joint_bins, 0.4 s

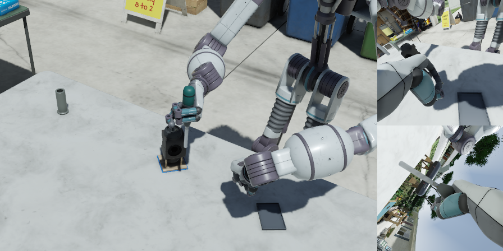R joints 37 17 -44 101 -19 -27 -39, 797 48 325, 98 -18 1, 18 98 4, 0, tips 48 76 129, 29 48 84, 7 47 83. L joints 58 44 -64 73 104 -81 -81, 616 258 74, -17 2 -99, 22 97 -2, 0, tips 25 -51 133, 28 -66 135, 9 -56 79. Torso joints 564. Base. Camera 1482 913 1112, -54 -59 -60, -76 64 5

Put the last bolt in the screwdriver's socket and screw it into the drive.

128 128 128 128 128 128 128 0 128 128 128 128 128 128 128 127 127 126 125 134 122 134 141 178 0 128 128 128 128 128 128 128 128 128 128 128 128 128
